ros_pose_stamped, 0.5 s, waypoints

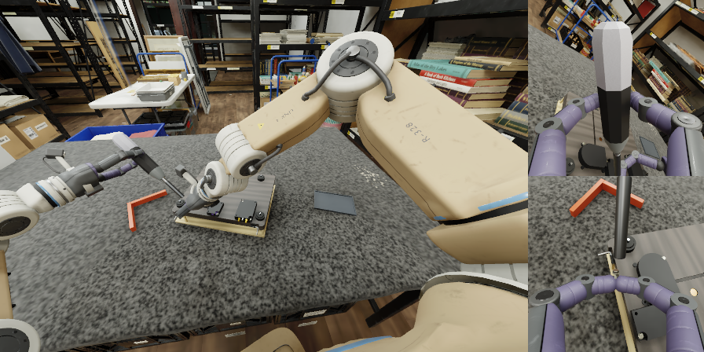R 520 -6 880, 58 39 -71, 59 -80 4, 0, tips 0 -7 130, 0 6 130. L 621 77 1009, 53 -84 -6, -55 -39 74, 25, tips 0 20 145, 0 -22 146. Base. Head -28 39. Camera 111 -39 1270, 69 -36 -63, -46 -89 0
right_pose: {position: {x: 0.5200, y: -0.0060, z: 0.8796}, orientation: {x: -0.876, y: -0.296, z: -0.366, w: 0.101}}
right_gripper: {position: 0.0000}
right_thumb: {thumb_x: 0.0000, thumb_y: -0.0072, thumb_z: 0.1296}
right_index: {index_x: 0.0000, index_y: 0.0061, index_z: 0.1303}
left_pose: {position: {x: 0.6207, y: 0.0768, z: 1.0091}, orientation: {x: 0.723, y: -0.064, z: 0.417, w: 0.547}}
left_gripper: {position: 0.0251}
left_thumb: {thumb_x: 0.0000, thumb_y: 0.0200, thumb_z: 0.1451}
left_index: {index_x: 0.0000, index_y: -0.0217, index_z: 0.1459}
base: {forward: 0.0000, left: 0.0000, turn_left: 0.000}
head: {pan: -0.482, tilt: 0.681}

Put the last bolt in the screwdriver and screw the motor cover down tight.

right_pose: {position: {x: 0.5275, y: -0.0046, z: 0.8869}, orientation: {x: -0.877, y: -0.296, z: -0.366, w: 0.101}}
right_thumb: {thumb_x: 0.0000, thumb_y: -0.0053, thumb_z: 0.1285}
right_index: {index_x: 0.0000, index_y: 0.0030, index_z: 0.1287}
left_pose: {position: {x: 0.6207, y: 0.0767, z: 1.0104}, orientation: {x: 0.723, y: -0.064, z: 0.417, w: 0.547}}
left_gripper: {position: 0.0101}
left_thumb: {thumb_x: 0.0000, thumb_y: -0.0105, thumb_z: 0.1293}
left_index: {index_x: 0.0000, index_y: 0.0218, index_z: 0.1206}
